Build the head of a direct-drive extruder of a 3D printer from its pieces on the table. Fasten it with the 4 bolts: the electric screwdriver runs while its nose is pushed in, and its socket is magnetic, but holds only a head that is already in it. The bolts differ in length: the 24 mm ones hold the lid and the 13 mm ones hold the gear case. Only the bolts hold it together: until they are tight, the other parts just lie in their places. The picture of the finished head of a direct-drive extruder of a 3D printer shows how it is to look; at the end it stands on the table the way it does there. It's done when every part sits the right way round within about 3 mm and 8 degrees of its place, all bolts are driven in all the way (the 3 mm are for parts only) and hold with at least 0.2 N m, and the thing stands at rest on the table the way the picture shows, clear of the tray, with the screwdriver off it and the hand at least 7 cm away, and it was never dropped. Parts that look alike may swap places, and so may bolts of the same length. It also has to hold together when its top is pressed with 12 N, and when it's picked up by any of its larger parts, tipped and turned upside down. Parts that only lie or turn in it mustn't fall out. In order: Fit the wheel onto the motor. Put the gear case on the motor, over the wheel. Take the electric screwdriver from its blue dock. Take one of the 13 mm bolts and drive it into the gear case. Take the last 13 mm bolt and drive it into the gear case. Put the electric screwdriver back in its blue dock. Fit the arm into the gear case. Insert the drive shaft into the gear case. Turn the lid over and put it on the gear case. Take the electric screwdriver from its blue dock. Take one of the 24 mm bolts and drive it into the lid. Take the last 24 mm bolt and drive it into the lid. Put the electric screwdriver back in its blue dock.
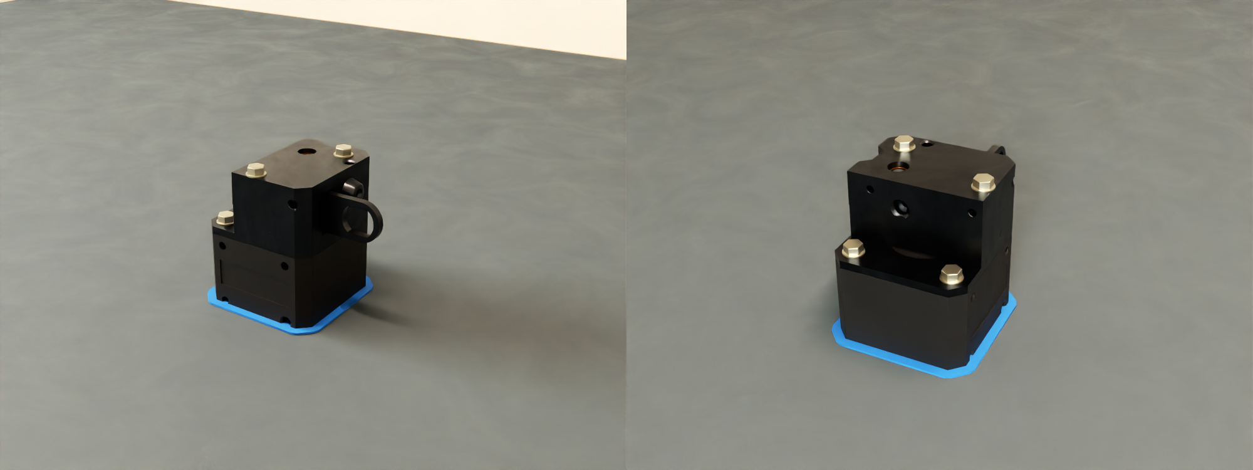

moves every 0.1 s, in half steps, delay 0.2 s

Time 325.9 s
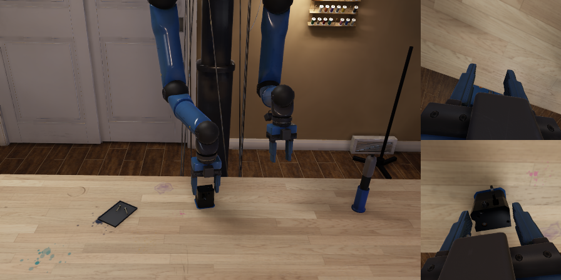C529 R502705530500600500402500478068e471643604 L568684550505598479403500477048e565650638

hold
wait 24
R501500496
R505502481
R508506466
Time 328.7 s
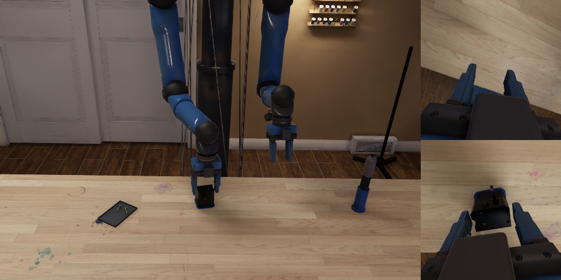C529 R502705530500600500403500478068e471643604 L568684550505598479403500477048e564650638

R509508456
R498506456
R478504469
R462502482
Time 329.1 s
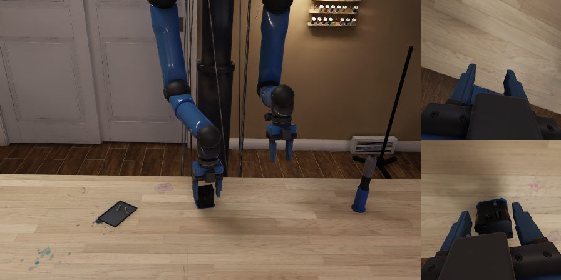C529 R503707524500600500402500478068e473640597 L568684550505598479403500477048e564650638

R459500489
R468500493
R485500496
hold
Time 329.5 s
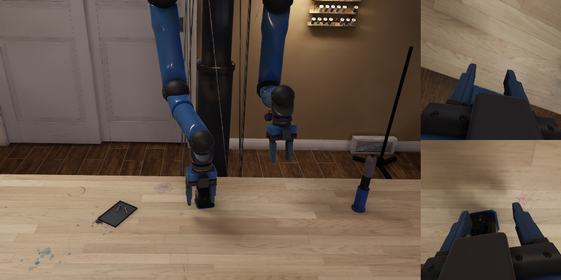C529 R497708518500600500402500478068e471638593 L568684550505598479403500477048e565650638

hold
hold
hold
hold
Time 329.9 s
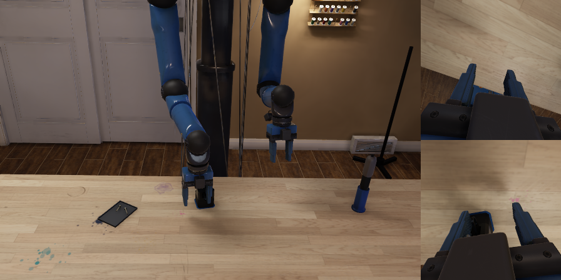C529 R495708518500600500403500478068e471638593 L568684550505598479403500477048e564650638

hold
R498498500
R496498501
R496500501
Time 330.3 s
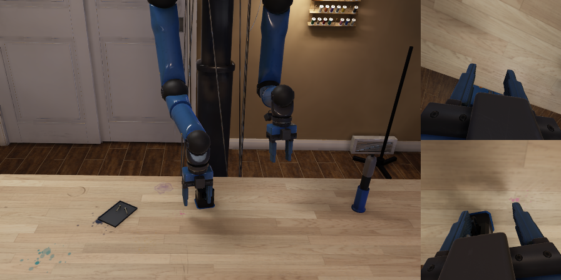C529 R495708518500600499402500478068e471638593 L568684550505598479403500477048e564650638

R496500501
hold
R498500498
R498500498
